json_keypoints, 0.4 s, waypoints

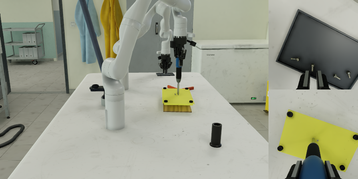R 409 12 1012, 0 1 -100, 24 -97 -1, 37. L 403 728 803, 0 0 -100, 87 50 0, 11. Camera 166 -1569 1303, -1 96 -28, 100 1 -1
{"right": {"points": [408.9, 10.6, 1131.7, 402.4, 39.1, 1011.9, 416.3, -15.8, 1011.5]}, "left": {"points": [403.4, 727.8, 923.0, 416.5, 735.9, 803.0, 389.9, 720.6, 803.0]}}

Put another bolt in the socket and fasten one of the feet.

{"right": {"points": [408.8, 10.0, 1124.7, 406.2, 19.8, 1004.7, 411.1, 0.4, 1004.7]}, "left": {"points": [397.2, 735.7, 915.5, 410.5, 743.3, 795.5, 383.4, 728.9, 795.6]}}
